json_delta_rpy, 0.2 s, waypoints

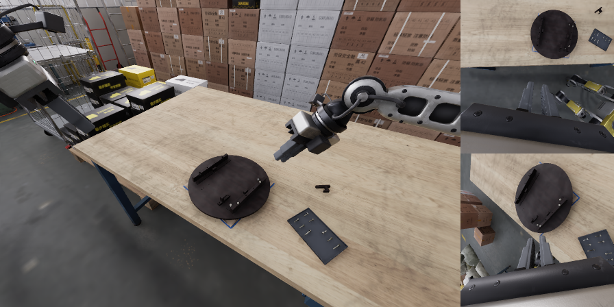R 436 -227 242, 26 47 -84, 4 -88 -48, 11. L 477 185 370, 18 -29 -94, -85 -52 0, 16. Base. Head -13 40. Camera 123 -19 546, 75 -17 -64, -22 -97 0

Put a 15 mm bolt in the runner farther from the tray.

{"right": {"position": {"x": -32.9, "y": -37.6, "z": -15.3}, "rotation": {"roll": 6.7, "pitch": 12.1, "yaw": -8.8}}, "left": {"position": {"x": 0.1, "y": -0.3, "z": -0.2}, "rotation": {"roll": 0.1, "pitch": 0.1, "yaw": -0.3}}}
